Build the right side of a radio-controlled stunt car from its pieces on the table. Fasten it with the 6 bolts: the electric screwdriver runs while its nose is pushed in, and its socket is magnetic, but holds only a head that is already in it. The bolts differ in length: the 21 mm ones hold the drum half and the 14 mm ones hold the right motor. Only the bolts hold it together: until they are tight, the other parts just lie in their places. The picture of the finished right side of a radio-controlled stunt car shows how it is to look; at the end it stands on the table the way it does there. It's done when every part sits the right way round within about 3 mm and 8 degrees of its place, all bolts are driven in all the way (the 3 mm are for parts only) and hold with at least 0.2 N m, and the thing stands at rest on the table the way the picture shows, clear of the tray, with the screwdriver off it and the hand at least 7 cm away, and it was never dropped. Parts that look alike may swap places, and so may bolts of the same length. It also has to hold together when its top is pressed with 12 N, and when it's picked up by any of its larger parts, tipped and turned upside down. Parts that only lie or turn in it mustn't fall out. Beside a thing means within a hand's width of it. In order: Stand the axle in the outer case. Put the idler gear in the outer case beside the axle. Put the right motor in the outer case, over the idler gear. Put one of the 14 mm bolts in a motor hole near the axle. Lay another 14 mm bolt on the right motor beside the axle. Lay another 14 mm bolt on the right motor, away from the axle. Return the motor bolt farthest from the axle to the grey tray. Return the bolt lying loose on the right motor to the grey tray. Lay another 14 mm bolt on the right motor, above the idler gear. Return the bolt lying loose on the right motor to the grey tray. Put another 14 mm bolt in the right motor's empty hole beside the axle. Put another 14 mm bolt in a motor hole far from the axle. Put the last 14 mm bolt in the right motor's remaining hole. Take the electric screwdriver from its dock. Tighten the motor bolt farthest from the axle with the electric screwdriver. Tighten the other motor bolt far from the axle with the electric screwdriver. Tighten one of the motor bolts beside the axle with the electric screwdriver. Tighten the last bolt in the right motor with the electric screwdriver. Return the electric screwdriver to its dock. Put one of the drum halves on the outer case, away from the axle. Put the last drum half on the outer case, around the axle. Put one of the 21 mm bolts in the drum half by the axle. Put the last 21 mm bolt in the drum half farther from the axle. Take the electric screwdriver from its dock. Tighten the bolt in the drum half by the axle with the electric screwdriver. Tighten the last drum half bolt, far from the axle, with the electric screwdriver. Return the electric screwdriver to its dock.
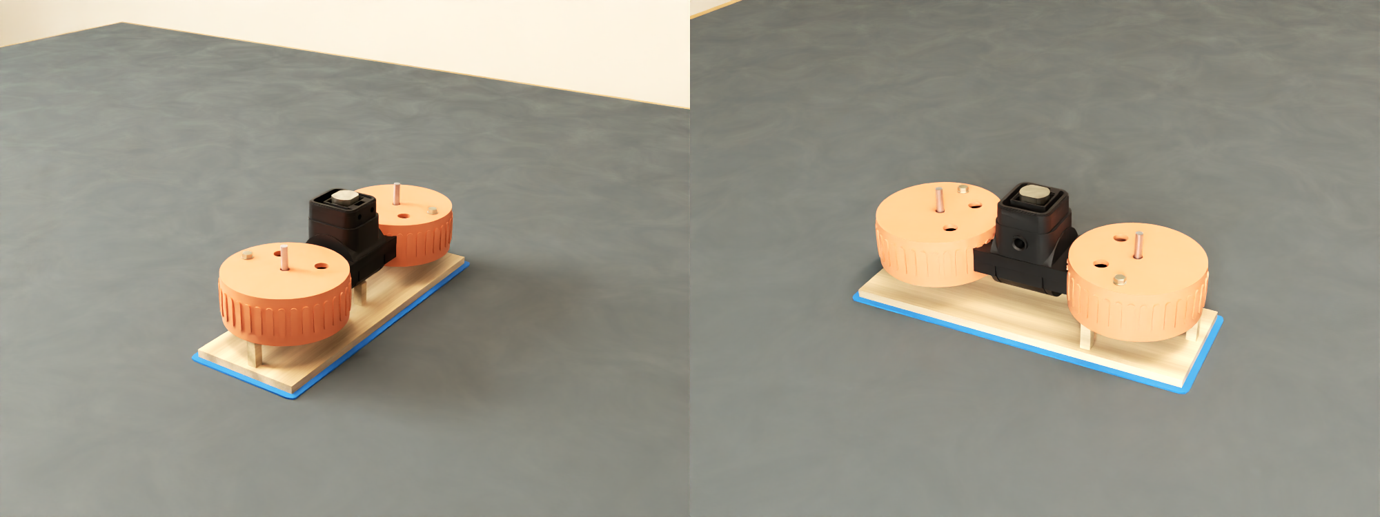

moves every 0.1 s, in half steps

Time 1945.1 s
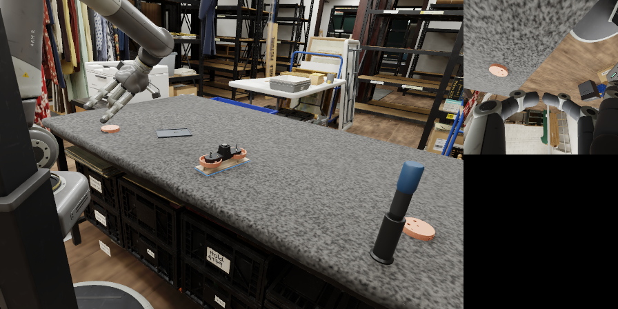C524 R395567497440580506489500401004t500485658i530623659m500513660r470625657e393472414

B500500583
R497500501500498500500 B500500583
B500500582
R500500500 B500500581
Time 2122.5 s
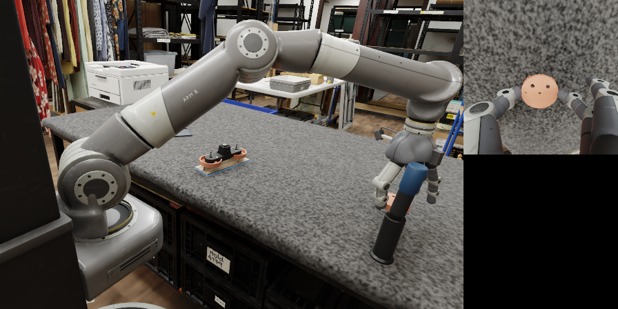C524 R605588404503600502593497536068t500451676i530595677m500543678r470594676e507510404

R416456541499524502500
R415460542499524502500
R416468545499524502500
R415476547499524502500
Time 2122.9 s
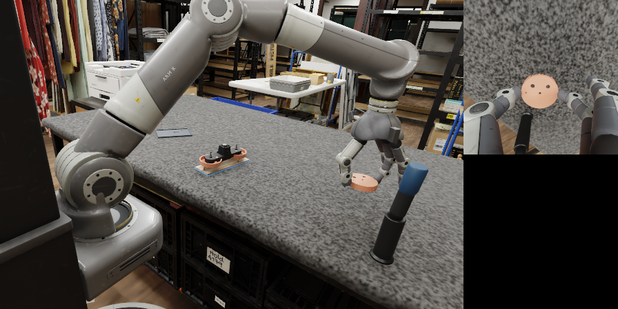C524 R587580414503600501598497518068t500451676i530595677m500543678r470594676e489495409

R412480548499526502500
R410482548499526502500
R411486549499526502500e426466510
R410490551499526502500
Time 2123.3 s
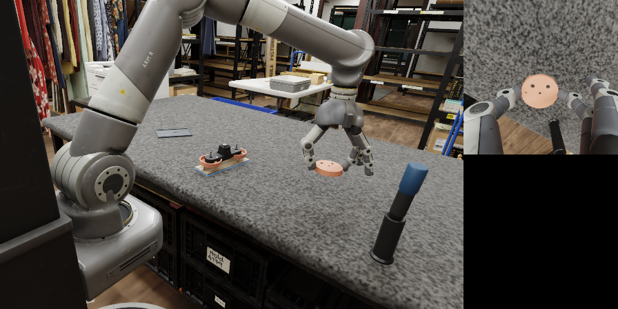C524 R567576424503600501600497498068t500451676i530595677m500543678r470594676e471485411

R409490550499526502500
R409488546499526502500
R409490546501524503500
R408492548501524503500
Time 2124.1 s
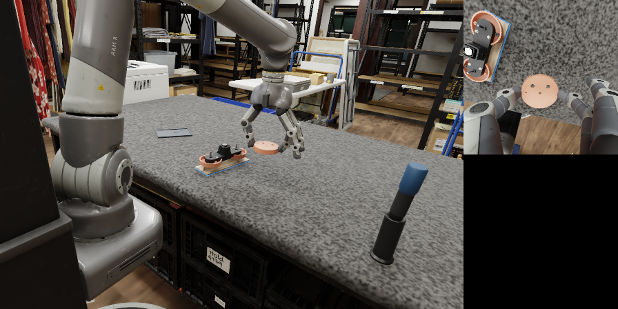C524 R526573445503600499591497459068t500451676i530595677m500543678r470594676e445474398

R409506546499526502500
R409512546501524503500
R411518547501524503500
R415522547500526500500
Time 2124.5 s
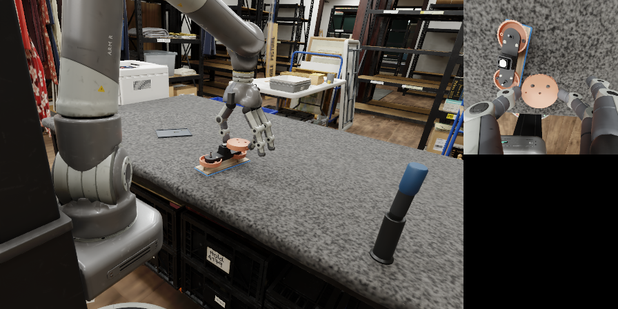C524 R506576455502600499581497442068t500451676i530595677m500543678r470594676e441472390

R417526543500524500500
R424528538502520501500
R439532533501518503500
R452532526499514502500
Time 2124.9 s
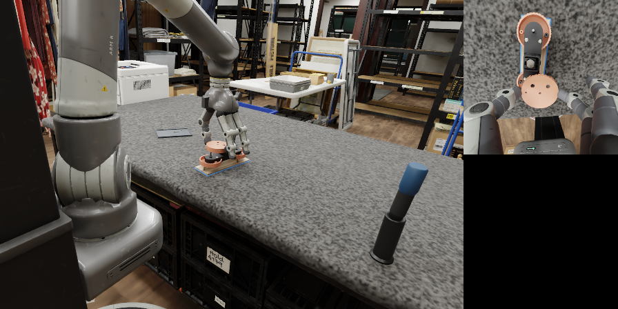C524 R491583463502600498571497430068t500451676i530595677m500543678r470594676e439472391

R466526520500510500500
R478518511502506501500
R491514504
R497508501
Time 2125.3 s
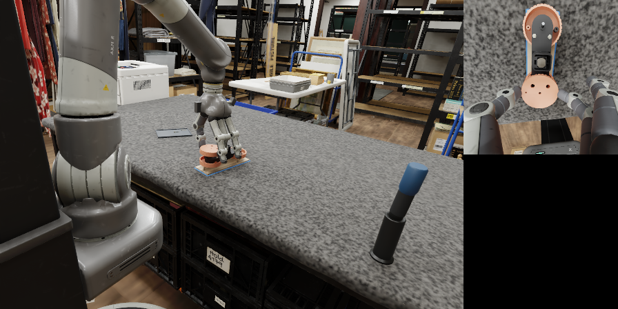C524 R487587466502600498568497427068t500452676i530595677m500543678r470594676e438473394

R500502500
hold
hold
hold
R500500500
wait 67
R500502500501500498500
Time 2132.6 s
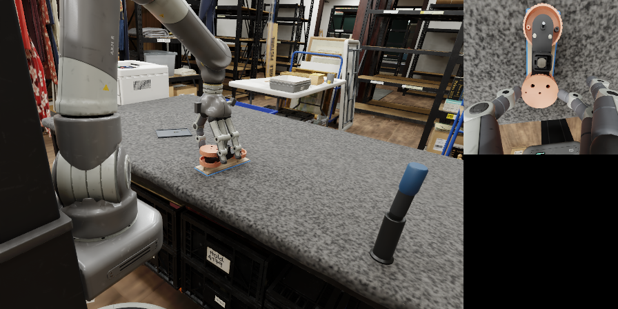C524 R487587466502600498569498427068t500452676i530595677m500543678r470594676e438473394

R500504500
R498506499501500498500
R499506497501498498500
R500504500
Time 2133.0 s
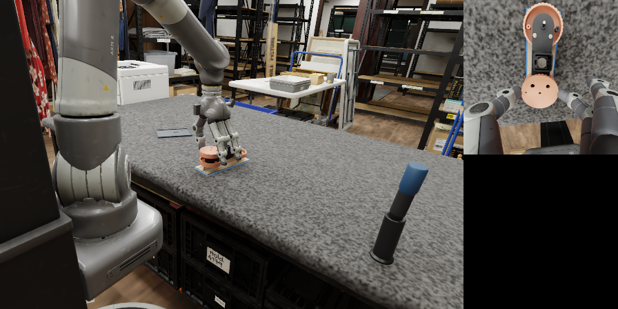C524 R487588466503600499569497428068t500452676i530595677m500543678r470594676e438472393

R500504500
hold
hold
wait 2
R501500498
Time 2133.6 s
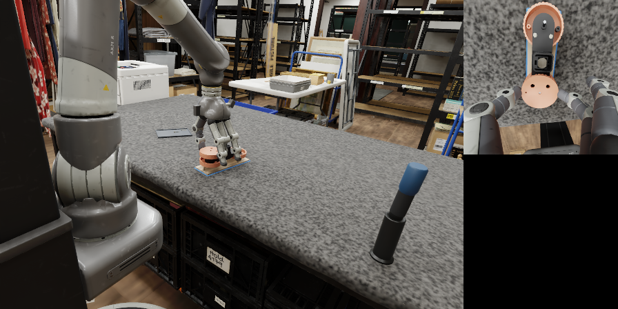C524 R487589466503600499569497428068t500452676i530595677m500543678r470594676e438473394

hold
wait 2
R500500500
R499502502
hold
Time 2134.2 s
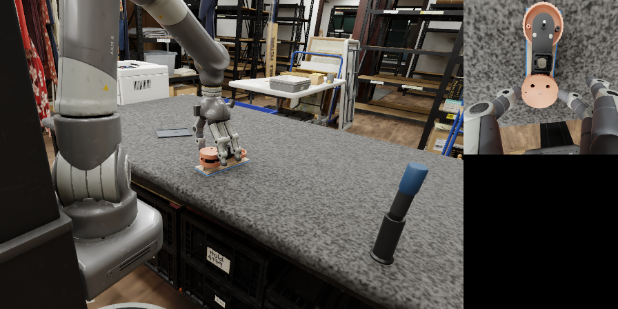C524 R487589466503600499569497428068t500452676i530595677m500543678r470594676e438473394

hold
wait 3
R501502498
hold
R500502500
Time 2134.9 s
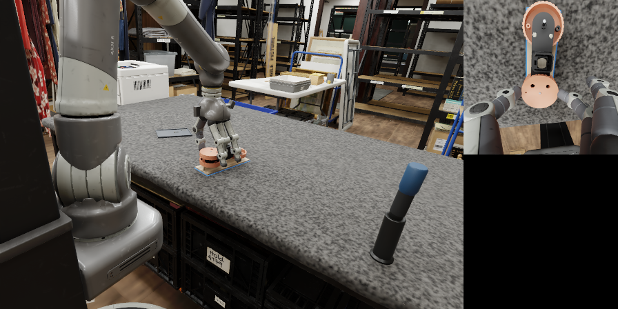C524 R487589466503600499569497428068t500452676i530595677m500543678r470594676e438473394

hold
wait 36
R500502500
R500504500e492500507
R500508500
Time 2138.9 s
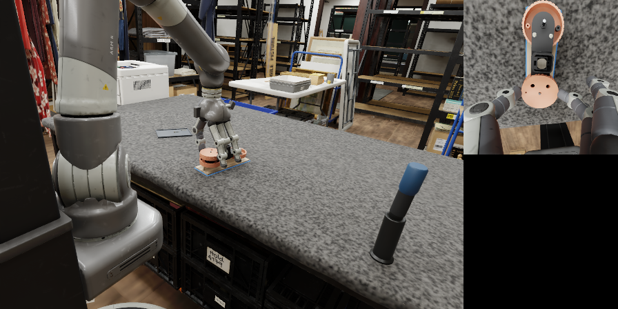C524 R487590466503600499569497428068t500452676i530595677m500543678r470594676e437473395

R497510501499500497500
R500510500
R500510500
R500508500
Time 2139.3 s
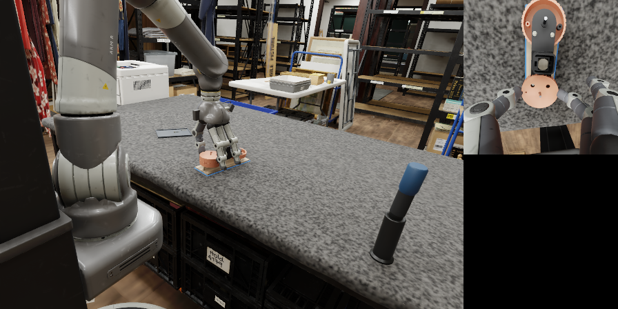C524 R487593466504600499569496428065t500453676i530595677m500541678r470594676e436473397

R500506500
R500504500
R500504500
hold
R501504498
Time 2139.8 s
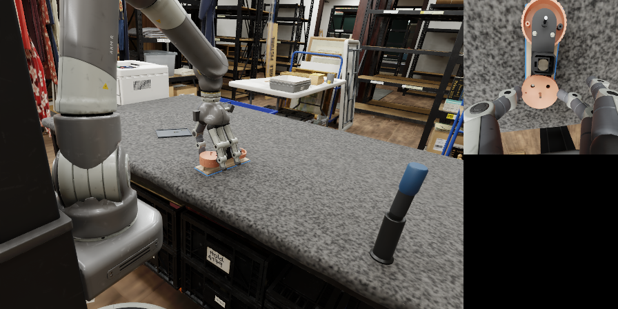C524 R487593466504600499569497428065t500453675i530595677m500541678r470594676e436473397

hold
Rt500506500m500491499
Rt500507500
hold
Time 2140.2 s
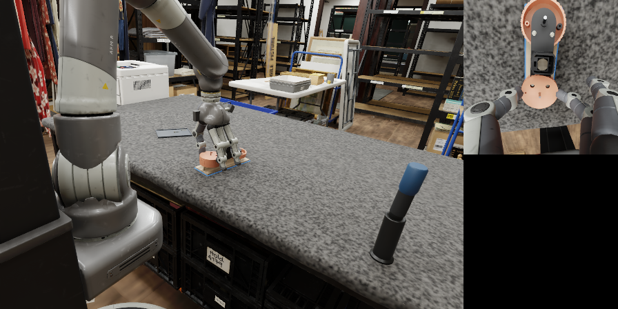C524 R487593466504600499569496428063t500454676i530595677m500540677r470594676e436473397

hold
Rm500491499
R500504500
hold
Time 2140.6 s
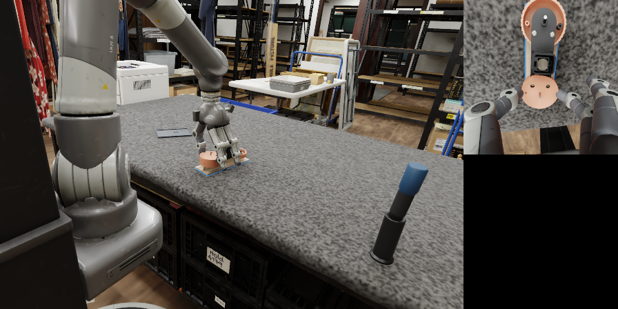C524 R487593466504600499569496428062t500455676i530595677m500540678r470594676e436473397

R500504500
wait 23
Rt500504499m500494499
Rt500501500m500499500
Rt500499500m500501500
Rt500498500m500502500
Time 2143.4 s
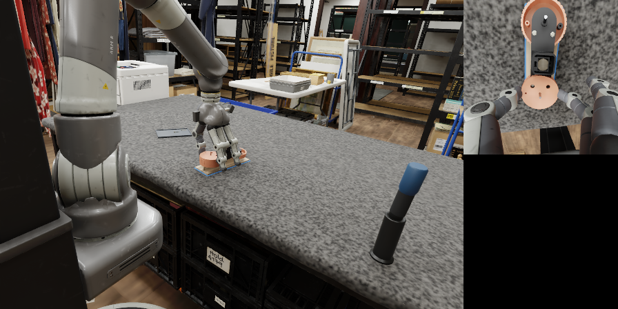C524 R487593466504600499569496428065t500453676i530595677m500541678r470594676e436473397

Rt500496500m500503500
Rt500495500i500504498m500507500r500504498
Rt500494500i500516491m500507500r500516492
Rt500497500i500519489r500520489
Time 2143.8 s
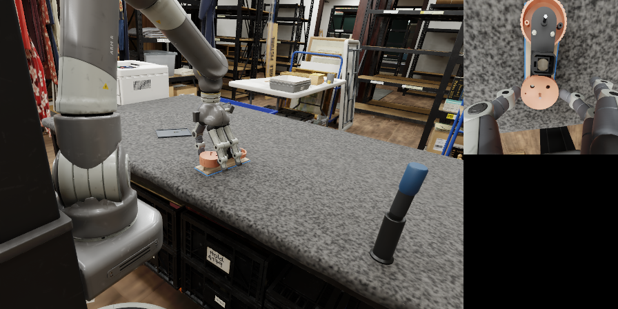C524 R487594466504600499569496428075t500449676i530604672m500548678r470604672e436473397

Rt500499500i500519488r500519488
Ri500514490r500514490
Ri500510492r500510492
Ri500507494r500506495
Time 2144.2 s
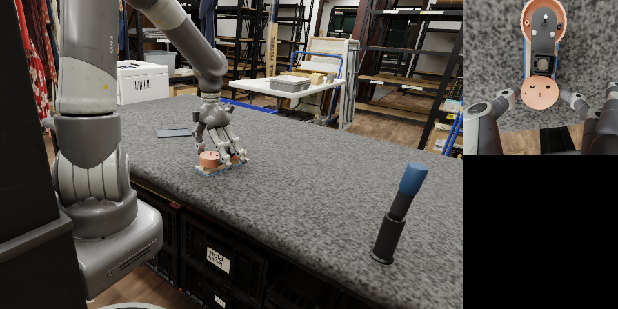C524 R487593466504600499569496428078t500448676i530621660m500549678r470622659e436473397

R500498500t500497500m500504500r500503497
R500496500r500503497
R500492500
R501484498r500504496
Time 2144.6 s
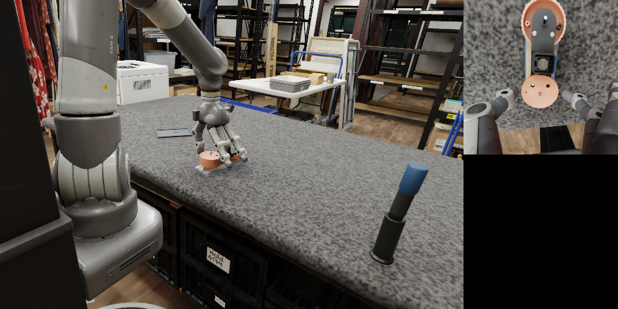C524 R487592466504600499569496428084t500445676i530624657m500552678r470622660e436473396

R501474498r500504496
R500466500
R502464501
R500472500
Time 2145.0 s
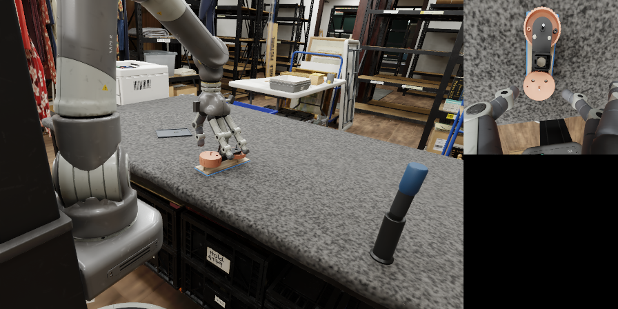C524 R487585465504600499569496428084t500445676i530624657m500552678r470622660e437472392

R497484501
R499492502
hold
hold
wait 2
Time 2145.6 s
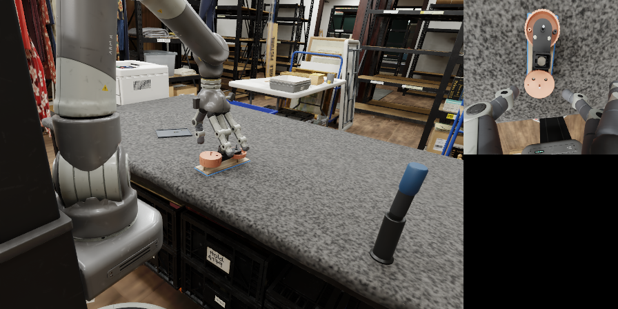C524 R487583466504600499569496428084t500445676i530624657m500552678r470622660e438472390

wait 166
R500496500
R500490500
R496482503
R491478509
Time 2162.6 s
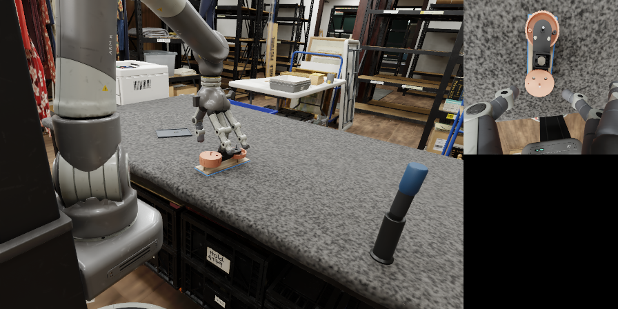C524 R486581466504600499569496428084t500445676i530624657m500552678r470622660e438472389

R478476515500498500500
R467478523500496500500
R452484533499494502500
R440494542499494502500
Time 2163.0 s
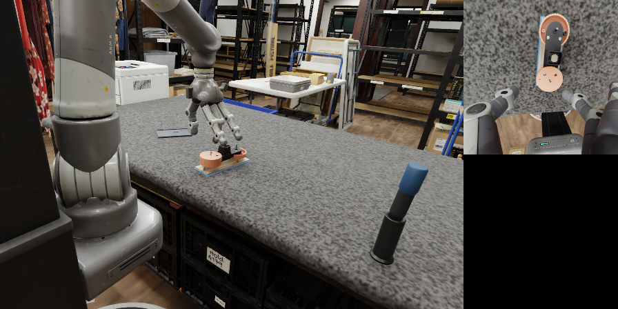C524 R479577471504600499571496430084t500445676i530624657m500552678r470622660e437472389

R429502550500494500500
R423506553500492500500
R418508558501492503500
R418510558501492503500
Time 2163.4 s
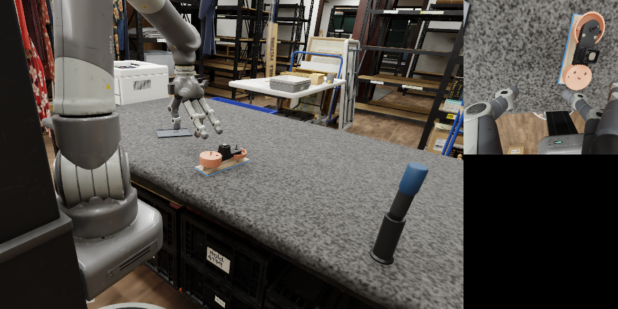C524 R462578483504600499575496434084t500445676i530624657m500552678r470622660e433473396

R417510559502492501500
R415510559502492501500
R414510558502492501500e461518542
R416510557500492500500
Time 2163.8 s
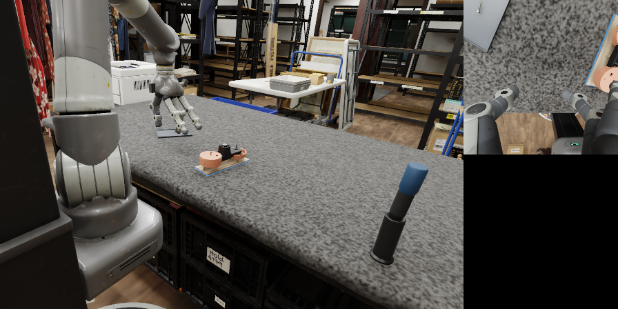C524 R444580496504600499579496438084t500445676i530624657m500552678r470622660e425476406

R415510556501492503500
R416512557501492503500
R416512557502492501500
R414514560502490501500
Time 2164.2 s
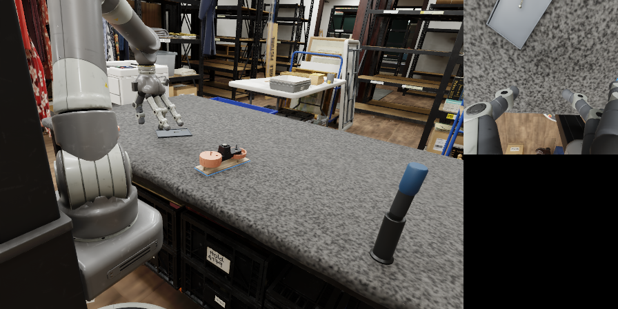C524 R425582508503600499582496443084t500445676i530624657m500552678r470622660e417482416

R415512559501492503500
R417512559501492503500
R417510559502492501500
R418510558502492501500
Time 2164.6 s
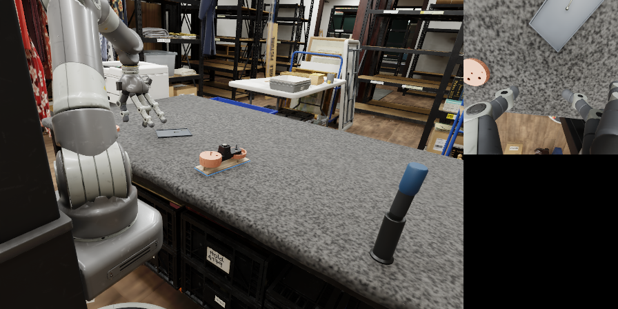C524 R406585522503600498586497449084t500445676i530624657m500552678r470622660e408491428

R416510557502492501500
R415512559502492501500
R416514557501492503500
R418514553501492503500
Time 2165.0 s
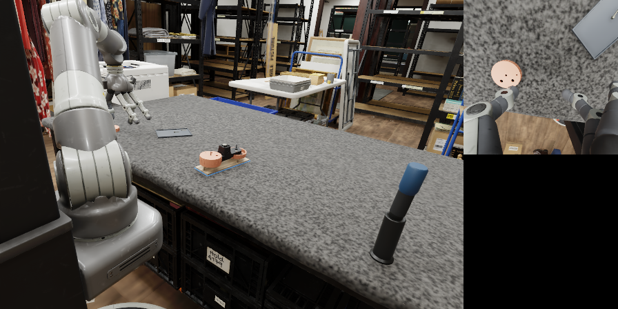C524 R387588534503600498589497454084t500445676i530624657m500552678r470622660e401504439

R430514548502494501500
R441516541502494501500
R457516533
R470516525501496503500
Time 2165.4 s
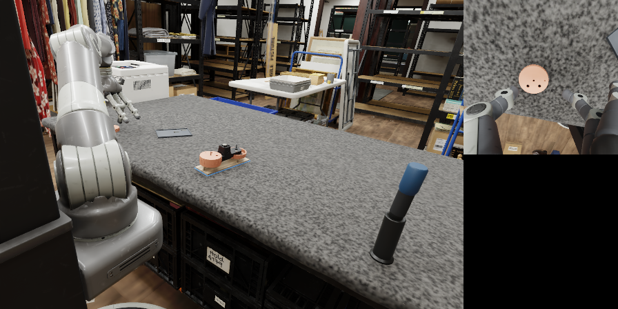C524 R373591543503600498591497458084t500445676i530624657m500552678r470622660e397520449

R483512514
R494508506
R497504501
R500502500502500501500
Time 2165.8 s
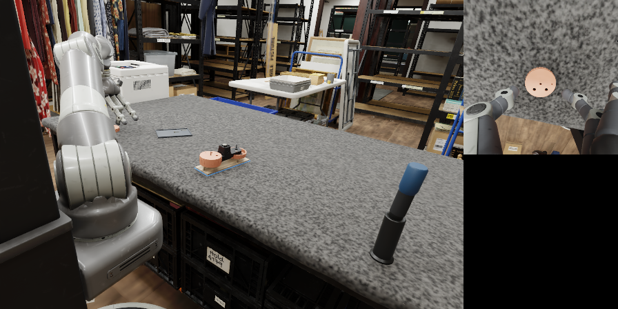C524 R371593545502600498591497459084t500445676i530624657m500552678r470622660e397524452

hold
hold
hold
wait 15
R500500500
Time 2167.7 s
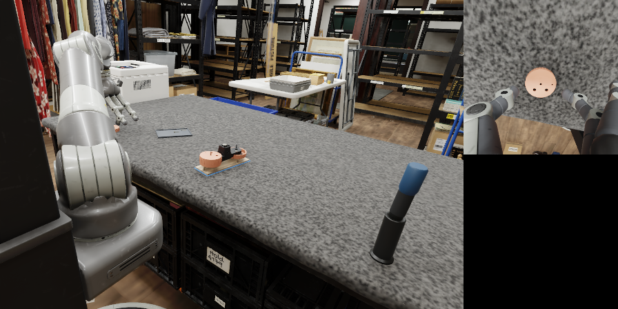C524 R371594545502600499591498459084t500445676i530624657m500552678r470622660e397523451

R502504501
R501512503
R501518503
R502522501
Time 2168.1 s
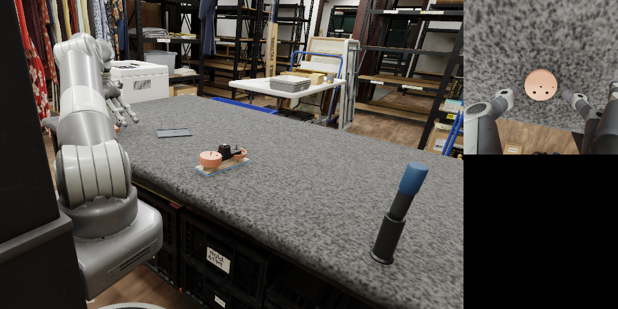C524 R371597546502600499591498459084t500445676i530624657m500552678r470622660e397524452

R504526502
R503526504
R503522504
R502514501
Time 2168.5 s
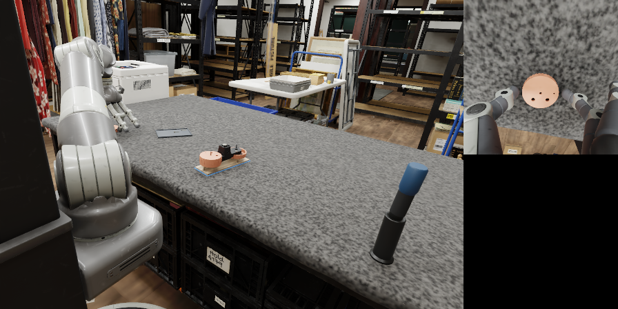C524 R372602546502600499591498459084t500445676i530624657m500552678r470622660e396525452

R500508500
R500506500
R501506498t500499500
R501506498
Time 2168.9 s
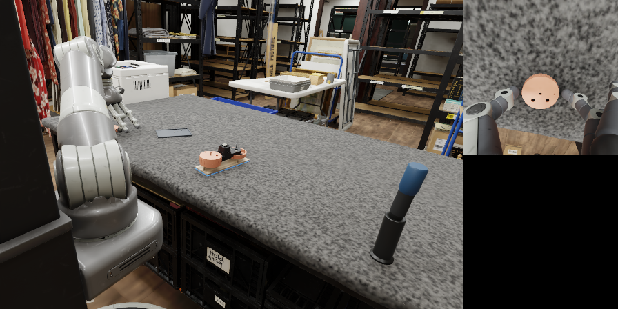C524 R372602546501600499591499459084t500445676i530624657m500552678r470622660e397525452

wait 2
Rt500501500m500498500r500503497
R500504500t500510500m500490500
R500502500t500512500m500488500
Rt500512500m500488500
